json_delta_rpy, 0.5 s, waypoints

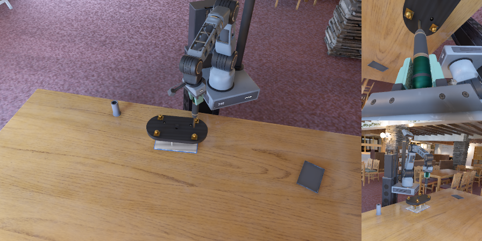R 341 -275 324, -5 19 -98, -97 -24 0, 30. Base. Camera 1112 -624 1088, -64 23 -73, 33 94 1

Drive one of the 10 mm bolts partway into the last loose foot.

{"arm": {"position": {"x": -45.3, "y": 35.5, "z": -3.9}, "rotation": {"roll": 0.1, "pitch": 0.1, "yaw": 0.0}, "grip": 0.00}}
